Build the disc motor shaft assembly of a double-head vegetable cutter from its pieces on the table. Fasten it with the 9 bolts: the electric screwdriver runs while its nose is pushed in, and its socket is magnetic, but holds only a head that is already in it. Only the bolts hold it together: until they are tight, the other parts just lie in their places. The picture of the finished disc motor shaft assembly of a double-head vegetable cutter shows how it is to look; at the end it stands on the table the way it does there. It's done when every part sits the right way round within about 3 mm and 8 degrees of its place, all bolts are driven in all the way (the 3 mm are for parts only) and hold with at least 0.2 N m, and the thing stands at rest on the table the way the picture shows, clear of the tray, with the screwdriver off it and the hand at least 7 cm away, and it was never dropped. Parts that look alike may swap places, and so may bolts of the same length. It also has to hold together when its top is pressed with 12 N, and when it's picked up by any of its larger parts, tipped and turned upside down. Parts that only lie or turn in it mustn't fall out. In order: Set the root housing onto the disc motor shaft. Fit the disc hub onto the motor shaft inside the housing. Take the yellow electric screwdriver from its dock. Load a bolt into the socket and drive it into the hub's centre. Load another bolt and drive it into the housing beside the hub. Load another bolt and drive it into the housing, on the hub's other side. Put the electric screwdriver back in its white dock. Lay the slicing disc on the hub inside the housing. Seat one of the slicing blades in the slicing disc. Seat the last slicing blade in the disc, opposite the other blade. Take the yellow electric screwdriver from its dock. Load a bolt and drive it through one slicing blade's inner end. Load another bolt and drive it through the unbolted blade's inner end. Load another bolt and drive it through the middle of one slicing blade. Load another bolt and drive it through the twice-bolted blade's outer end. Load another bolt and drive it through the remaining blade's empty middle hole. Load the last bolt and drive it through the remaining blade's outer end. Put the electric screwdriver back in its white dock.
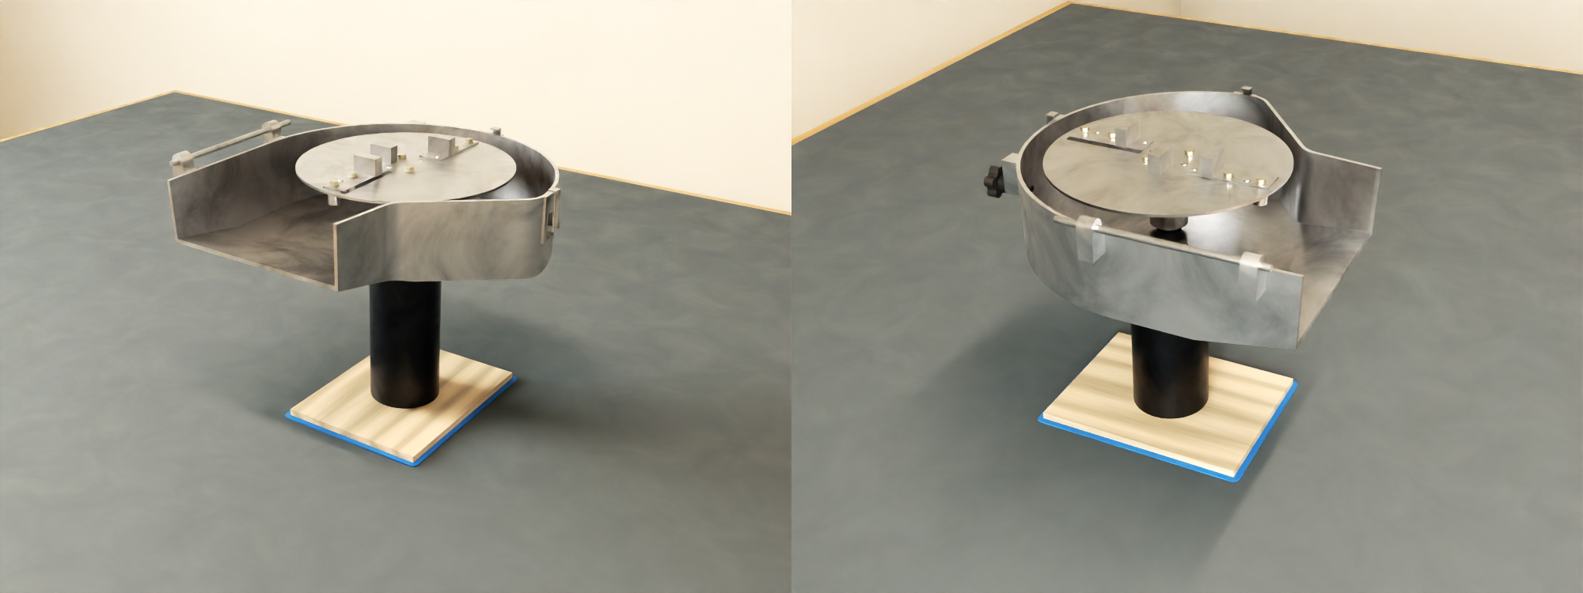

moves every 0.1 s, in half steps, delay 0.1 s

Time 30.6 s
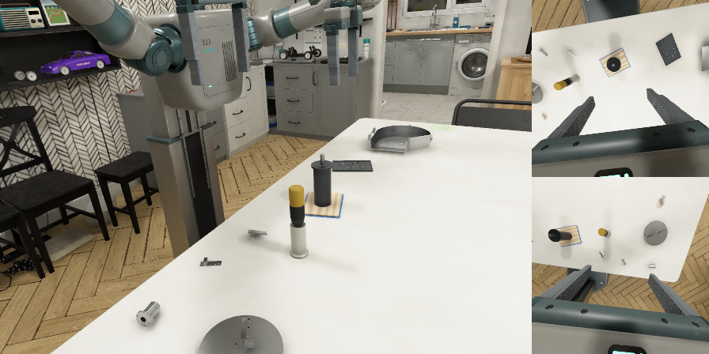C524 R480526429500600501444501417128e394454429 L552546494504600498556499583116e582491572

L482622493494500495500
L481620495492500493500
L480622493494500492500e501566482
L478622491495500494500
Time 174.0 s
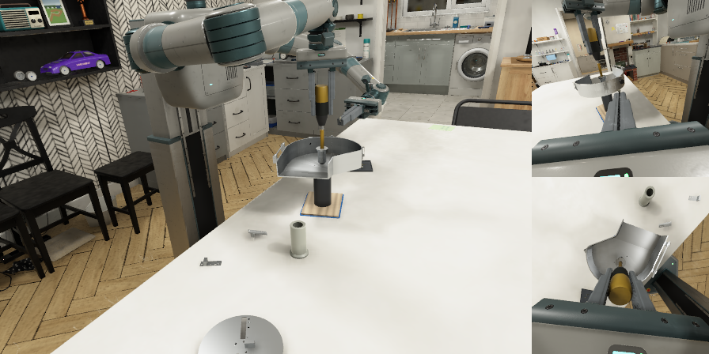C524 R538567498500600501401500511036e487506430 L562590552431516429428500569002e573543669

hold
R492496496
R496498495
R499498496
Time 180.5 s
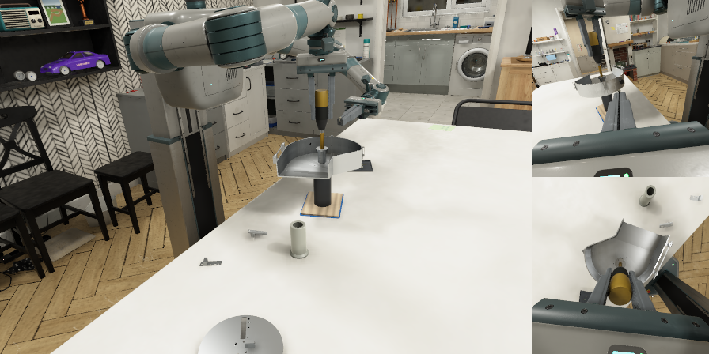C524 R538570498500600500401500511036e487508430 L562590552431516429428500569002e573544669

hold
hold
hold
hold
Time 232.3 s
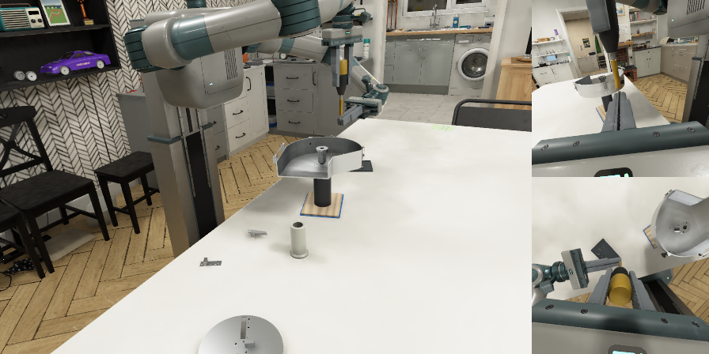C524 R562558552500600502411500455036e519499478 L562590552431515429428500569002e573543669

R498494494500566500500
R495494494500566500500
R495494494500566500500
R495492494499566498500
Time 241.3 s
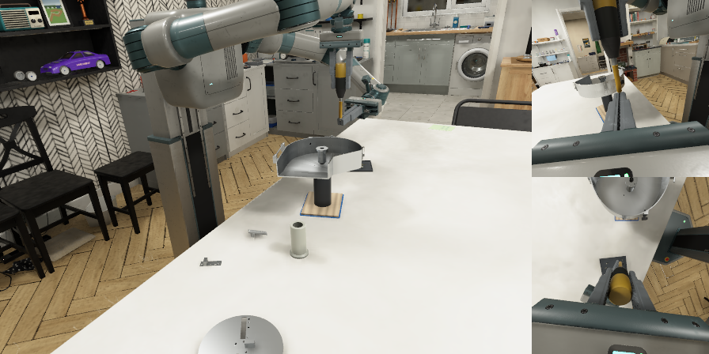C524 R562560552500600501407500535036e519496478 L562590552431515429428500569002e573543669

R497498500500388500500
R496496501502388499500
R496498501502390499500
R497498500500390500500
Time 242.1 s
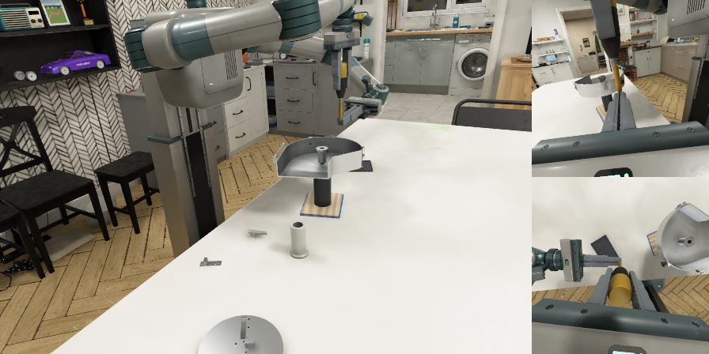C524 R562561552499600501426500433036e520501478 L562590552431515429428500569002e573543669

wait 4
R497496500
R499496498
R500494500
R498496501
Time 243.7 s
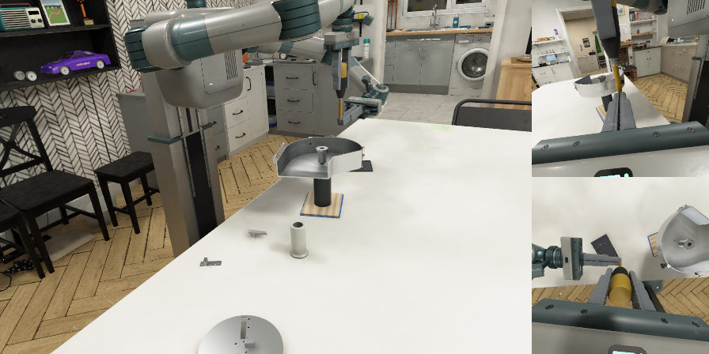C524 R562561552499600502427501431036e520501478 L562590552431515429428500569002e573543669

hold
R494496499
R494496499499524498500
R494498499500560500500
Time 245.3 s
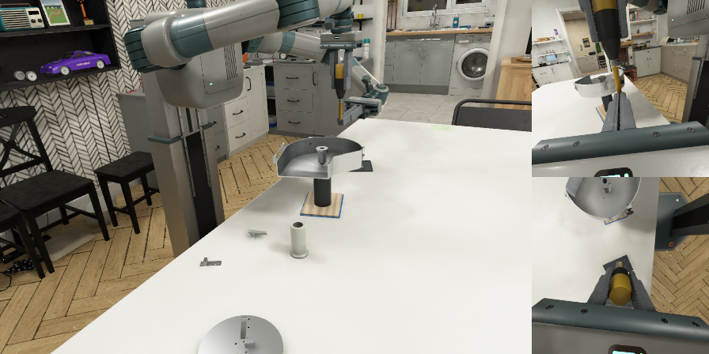C524 R562561552500600500429500570036e519495478 L562590552431515429428500569002e573543669

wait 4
R497494500
hold
R497492500
hold
hold
hold
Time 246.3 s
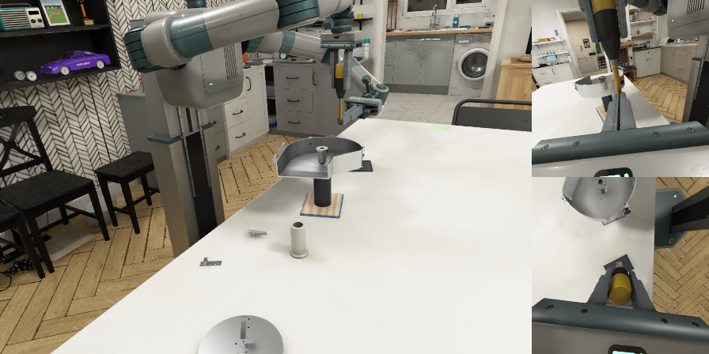C524 R562561552500600501431500572036e519495478 L562589552431515429428500569002e573543669

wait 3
R497498500
L496500498502500499514
L496500498502500499508
hold
L497498500
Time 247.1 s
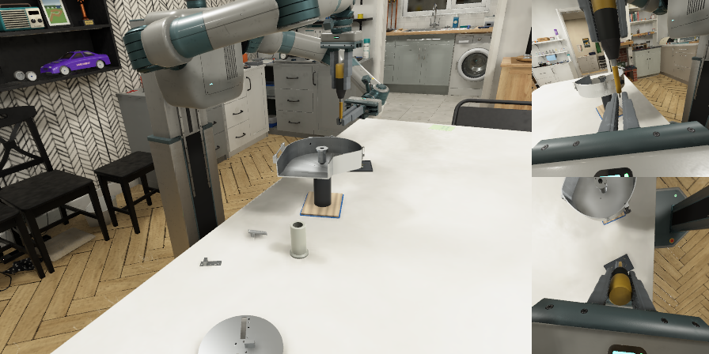C524 R562561552501600501431500572036e519495478 L562590552431515429428500569009e573543669

hold
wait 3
R496490501
R496484501
R497476500
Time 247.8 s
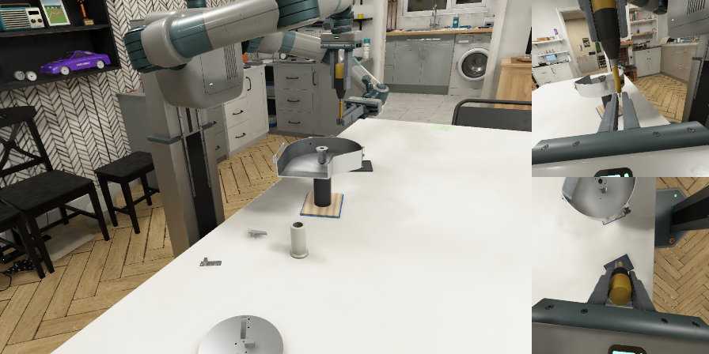C524 R562561552501600501431500572036e519495478 L562590552431516429428500569009e573543669

R497468500
R497466500
hold
hold
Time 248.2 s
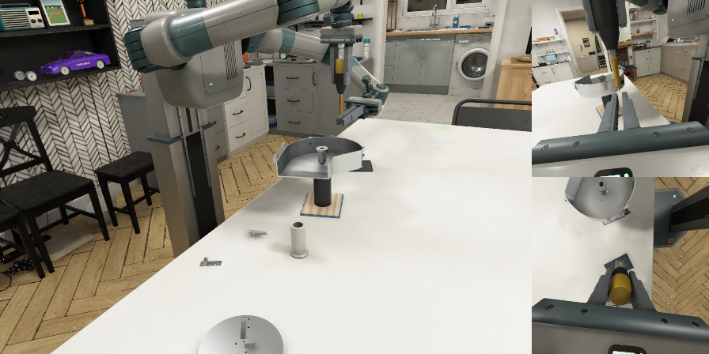C524 R562556552501600501431500572036e518493478 L562590552431516429428500569009e573543669

hold
hold
hold
hold
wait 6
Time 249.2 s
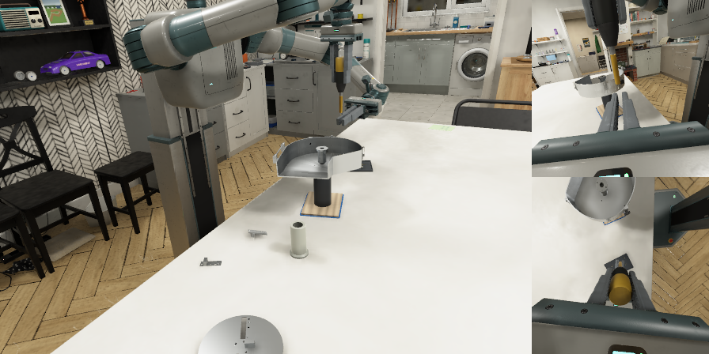C524 R562556552501600501431500572036e518492478 L562590552431516429428500569009e573543669

hold
hold
hold
hold
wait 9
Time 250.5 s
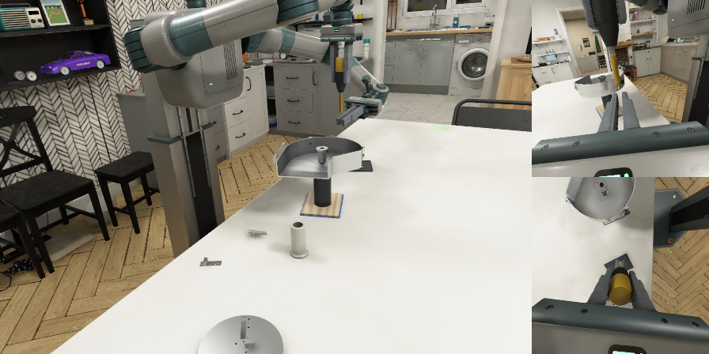C524 R562556552501600501431500572036e518492478 L562590552431516429428500569009e573543669

hold
hold
hold
hold
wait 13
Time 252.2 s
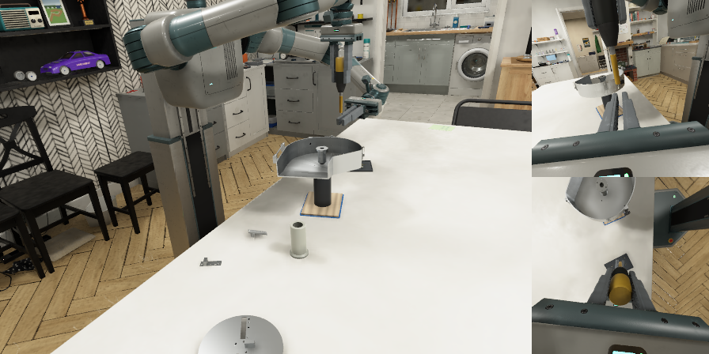C524 R562556552501600501431500572036e518492478 L562590552431516429428500569009e573543669

hold
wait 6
R496494498
R487494483500494500500 L501500504
R476494458500486500500 L506502511
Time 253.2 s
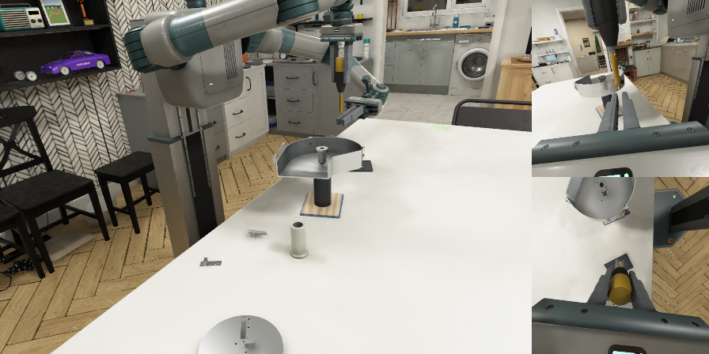C524 R562556552501600501431500572036e518492478 L562590552431516429428500569009e573543669

R459494426500476500500 L513506517510498503500
R445492401500468500500 L517512519522496506500
R434488384500462500500 L518520517540492510500
R431488377498460501500e437502387 L518526514553488513500
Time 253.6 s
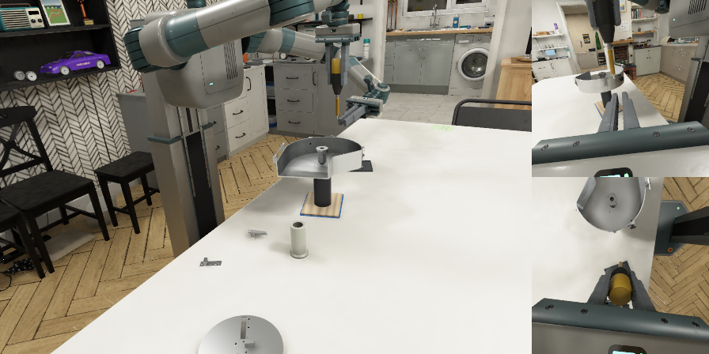C524 R556555540501600501422500562036e514493468 L564591554432519429427494568009e573542670

R430488375498458501500 L516528511559484515500
R431492377498458501500 L516530511563482517500
R429496378500458503500 L514532509565478516500
R431502377500460503500 L513532507564476514500
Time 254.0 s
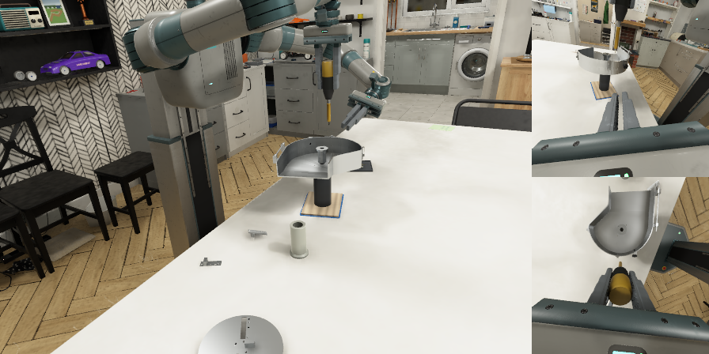C524 R545554520502600501410501543036e503493449 L567596556435536433424466556009e573537670

R431512377500460503500 L515532506563472513500
R432522381500458500500 L512532506561470514504
R442538401500464500500 L512534506560468512500
R457552427500472500500 L511534504558466511497e519468478
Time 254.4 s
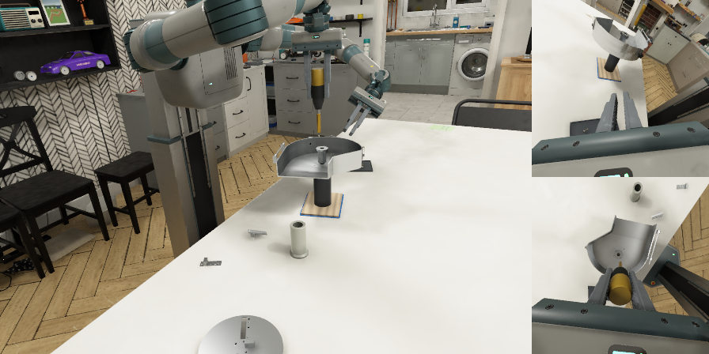C524 R535557500501600501402501521036e488498432 L570602557441553439421445528013e575533670

R474560457498484501500 L511534504557464509500
R487562480 L512534503556460508500
R494554495e496532495 L510534503556458508500
R497544500 L510532503555456506500e521472469
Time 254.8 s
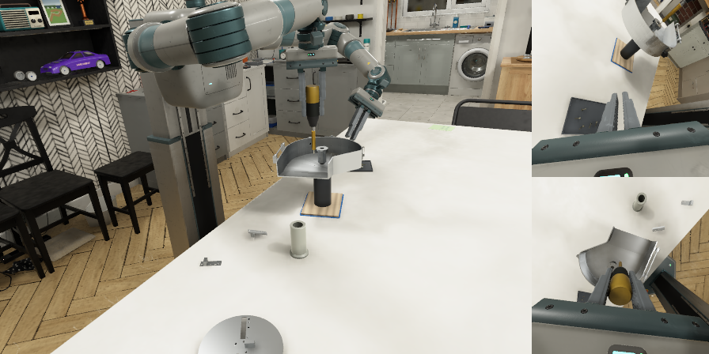C524 R531567493501600501401500511036e480506425 L572608558450569448422437492011e577527667

R497528500 L510532503554454504500
L510530503551452501500
L508532501550450500500
L510532503549448498500
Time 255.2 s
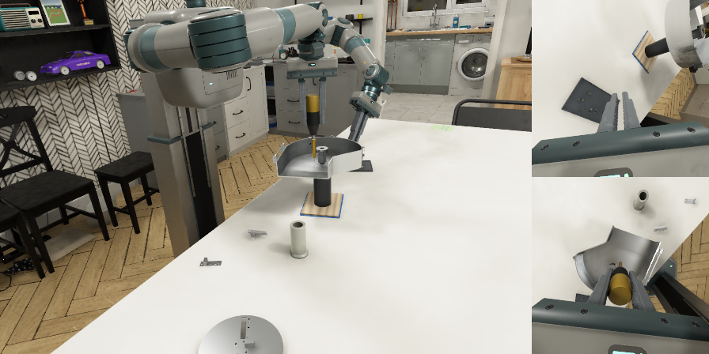C524 R531572493501600501401500511036e480508425 L574614559460582459431443455011e581523662

L508530501545446496500
L510530503544446494500
L508530501542444493500e525476441
Re499506498 L510530503541444491500
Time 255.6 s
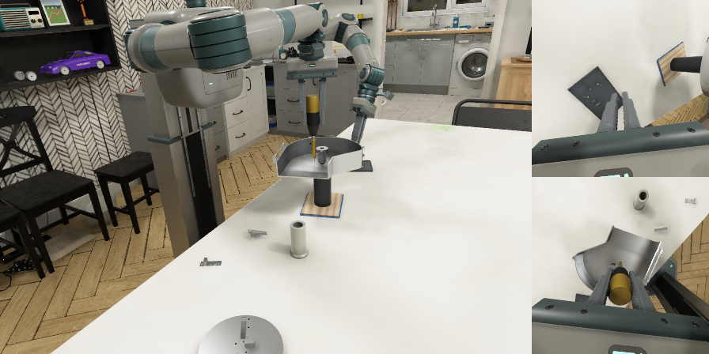C524 R531572493501600501401500511036e480508425 L576619559472591471448460424011e584519655

L508528504539442488500e526482432
L508530504536442488500
L511526504533440485500
L509526506532440483500
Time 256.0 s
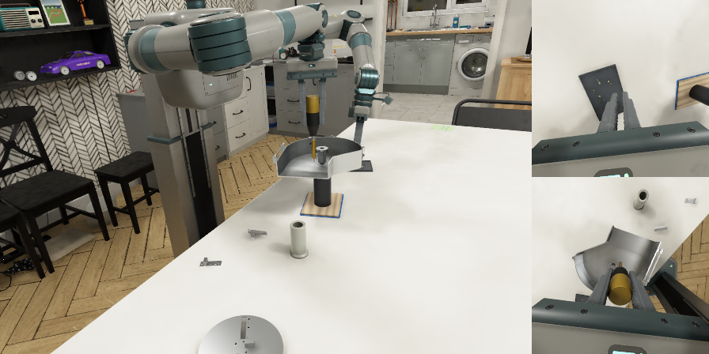C524 R531572493501600501401500511036e480509425 L578624559485598484475481405011e588517646

R496496501 L508530507528444481500
L505530506525448481500
L504530505517462487500e512512443
Re499498498 L501526502
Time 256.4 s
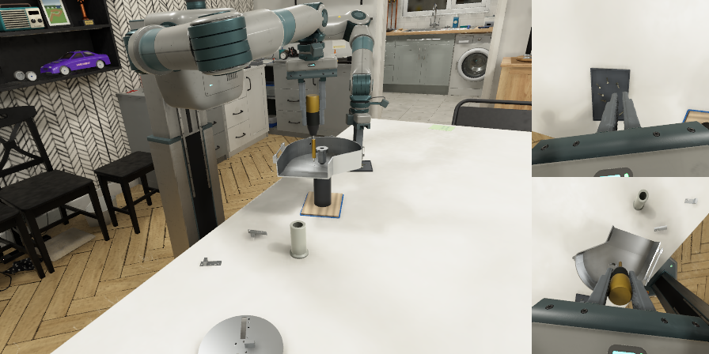C524 R531572493501600501401500511036e480509425 L579629560498600497504497400011e591517636

L500518500e503508478
L498508501502498499500
hold
hold
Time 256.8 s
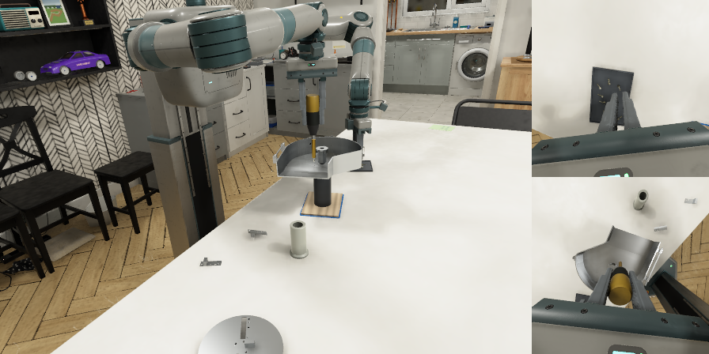C524 R531572493501600501401500511036e480508425 L579632560499600500510500401011e592518631

hold
hold
hold
hold
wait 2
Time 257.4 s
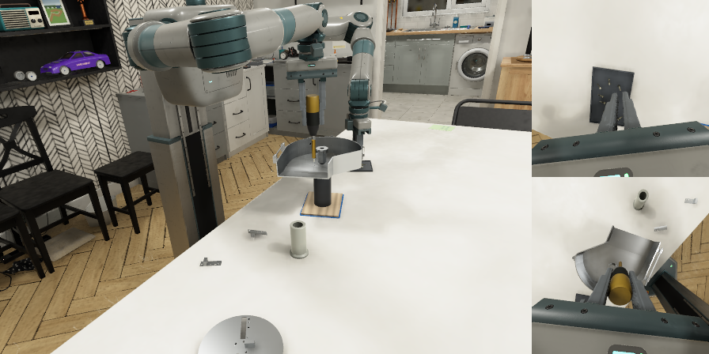C524 R531572493501600501401500511036e480508425 L579633560500600500510500401011e592519631

hold
hold
hold
hold
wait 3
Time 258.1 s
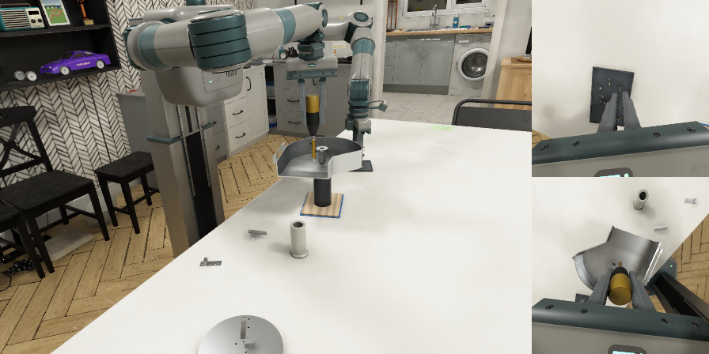C524 R531572493501600501401500511036e480508425 L579633560500600500510500401011e592519631

hold
hold
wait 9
R498502504 L500506500500498500500
R500514510 L506518501499496498500
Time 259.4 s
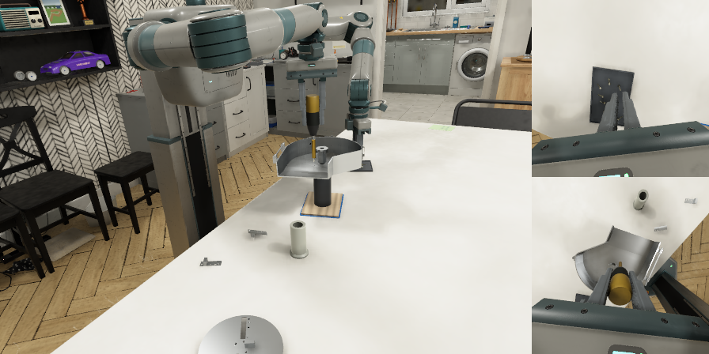C524 R531572493501600501401500511036e480508425 L579633560500600500510500401011e592519631

R503518513 L507522500499494498500
R503516508 L506518501
R501508504 L502510499
R497502502
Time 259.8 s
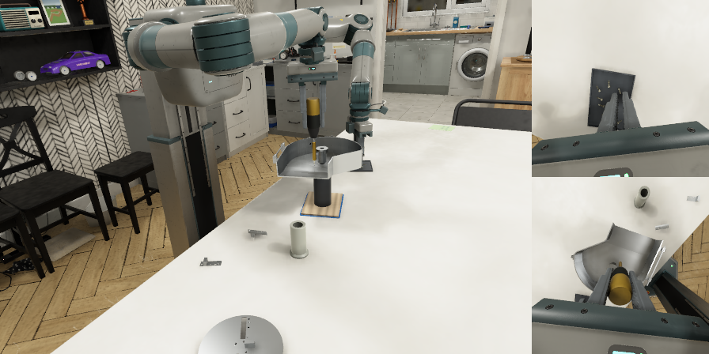C524 R531575495500600501401500511036e481510425 L581636560500600500513500401011e591521631

L497502500
R494496502 L497502500
R494496499 L498504501
R496498498 L497506500
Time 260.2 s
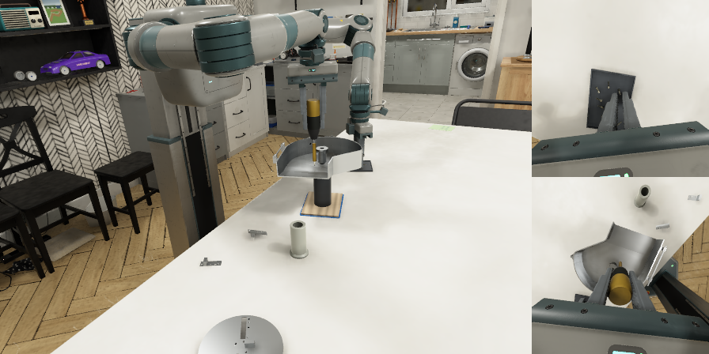C524 R531575495501600501401500511036e482510426 L581637560500600499513499401011e591521630

R498498497 L497506500
R499498498 L497504500
R500498500 L497504500
R500498503 L498504501
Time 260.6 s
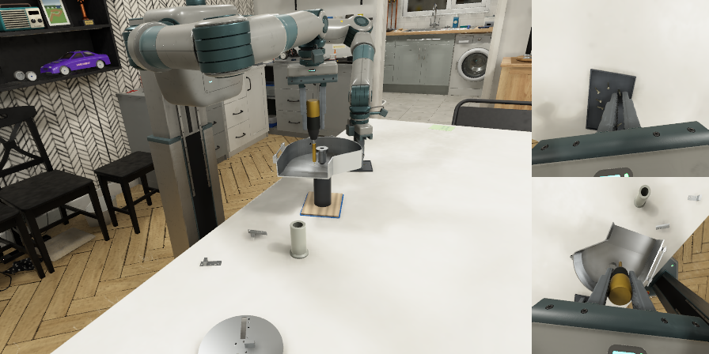C524 R531575495501600501401500511036e481511425 L581638560500600500513499401011e591522630

hold
R496496501
R494498499
R496500498 L497500500
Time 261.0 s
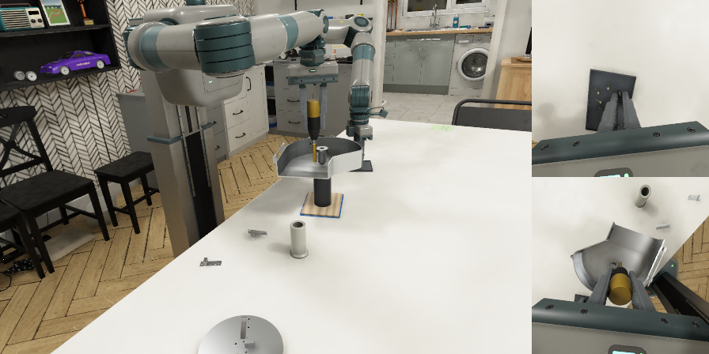C524 R532576495501600501401500511036e482511426 L581638560500600499513499401011e591523630

R497502500
hold
hold
hold
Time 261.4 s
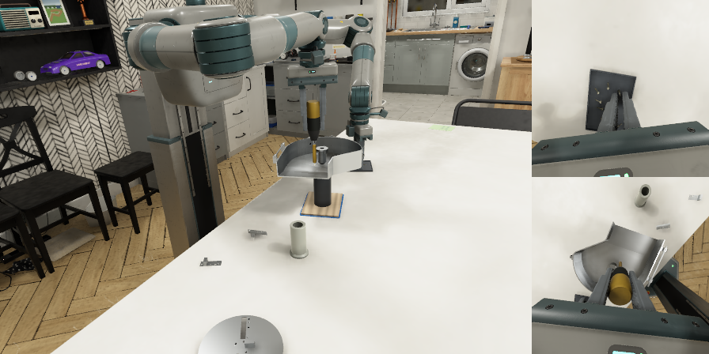C524 R531576495501600501401501511036e481511425 L581638560500600500513500401011e591523630

hold
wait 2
L497500500500500500489
R497500500
R497504500
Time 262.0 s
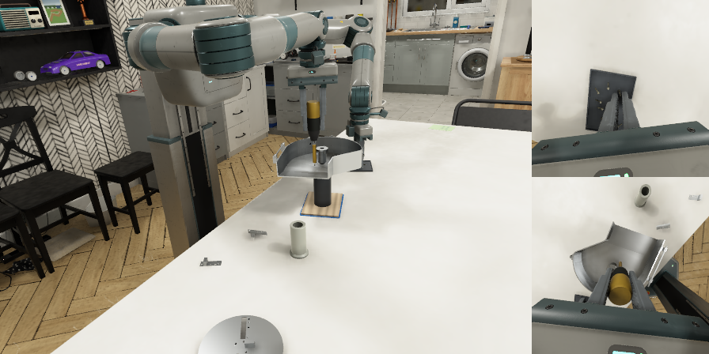C524 R531576495501600501401501511036e482511425 L581639560500600500513500401001e591523630

R497510500
R497512500
R497510500
R497512500
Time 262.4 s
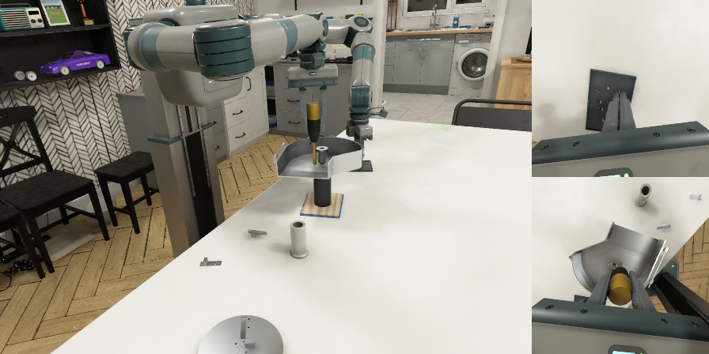C524 R531578495501600501401501511036e481512425 L581639560500600500513500401001e591523630

L497490500
R497510500 L497476500
L496462498497510502500
L495456496490522507500e497472525
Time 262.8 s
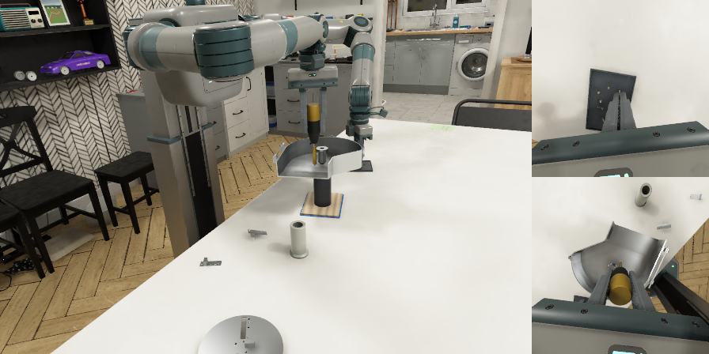C524 R531578495501600501401500511036e481513425 L581638560500600500513500401002e591522630

L491456494484538512500
L488458494477548515500
L484462492471556517500
L483462491468560517500
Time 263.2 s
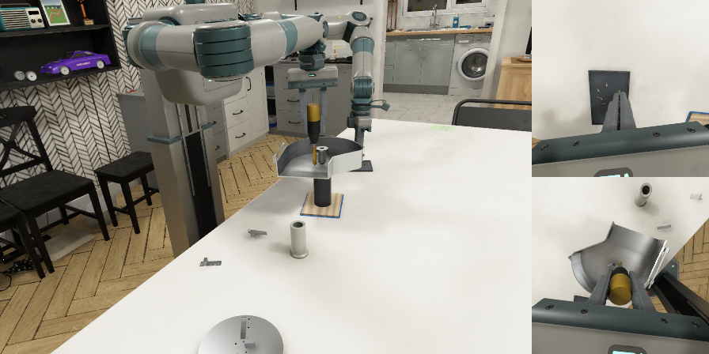C524 R531578495501600501401501511036e481512425 L580632560495600495500495400002e591518636

L484462489464560515500
L484460489463560514500
L483462491460558510500
L480462490459558509500
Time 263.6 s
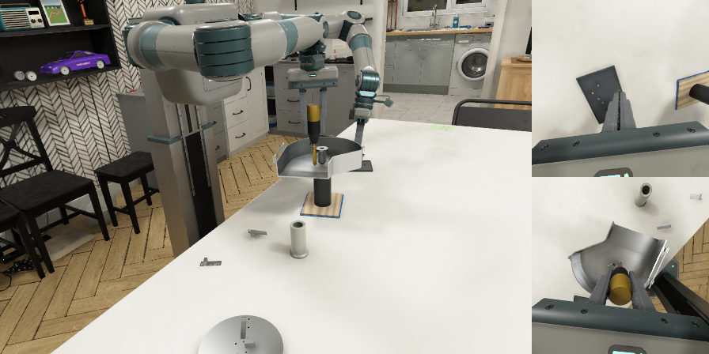C524 R532579495501600501401500511036e482512425 L577625558480596479466473410002e588517646

L480462490456556506500
R496508501 L480462490455556504500
L480460490453554501500
L480460490450552500500
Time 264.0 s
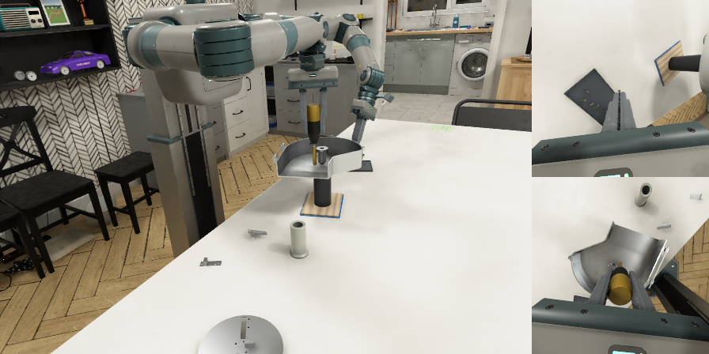C524 R532579495501600501401500511036e482512425 L574619557468588466442453434002e584520655

L480460490449550499500
L480460490448550497500
L480460490445548494500
L478460491444546492500
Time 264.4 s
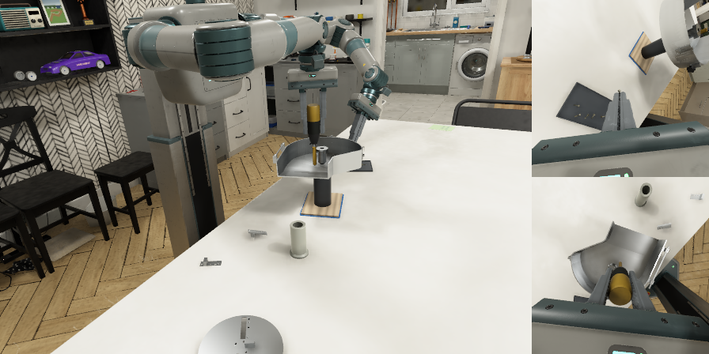C524 R531579495501600501401501511036e482512425 L572613556456577454427439468002e581525661

R497506500 L478460491443542491500
L480458493442540489500
L481458492439538489500
L481458492437534487500
